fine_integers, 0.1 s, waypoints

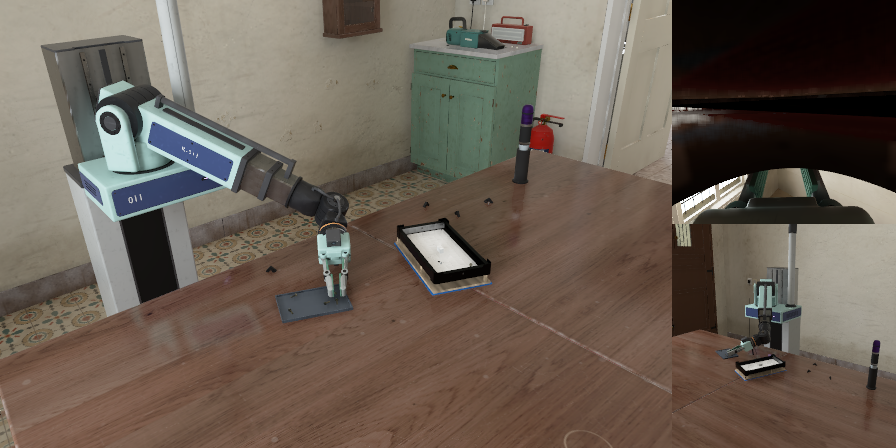R 614 169 28, 76 -55 -35, 59 81 0, 12. Base. Camera 1393 -404 658, -72 53 -44, 62 79 -5
61414,16898,2761,6026,18510,-4137,1201,0,0,0

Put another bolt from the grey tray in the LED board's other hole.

61729,16652,2161,6111,18523,-4142,1201,-3,-35,1
